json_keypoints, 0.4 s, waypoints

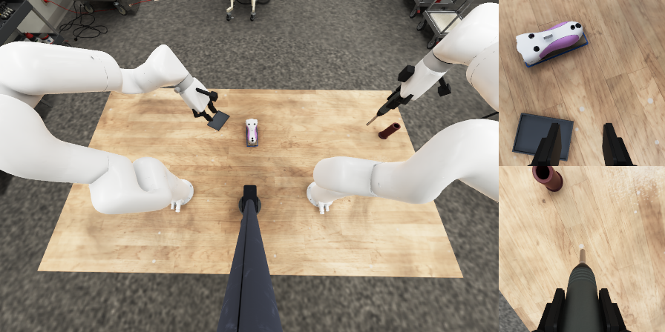R 373 -553 279, 1 0 -100, -93 37 0, 32. L 388 184 170, -16 -44 -88, -94 35 0, 40. Camera -104 1 782, 36 1 -93, 1 -100 0
{"right": {"points": [372.4, -553.9, 398.8, 397.3, -562.9, 278.9, 349.1, -543.9, 278.7]}, "left": {"points": [407.9, 237.1, 276.1, 360.0, 194.7, 170.3, 416.3, 174.0, 170.1]}}

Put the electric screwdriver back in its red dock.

{"right": {"points": [388.8, -706.0, 397.0, 407.1, -716.8, 277.2, 372.5, -696.8, 276.8]}, "left": {"points": [407.9, 237.2, 276.0, 360.2, 194.7, 170.2, 415.9, 174.2, 170.0]}}
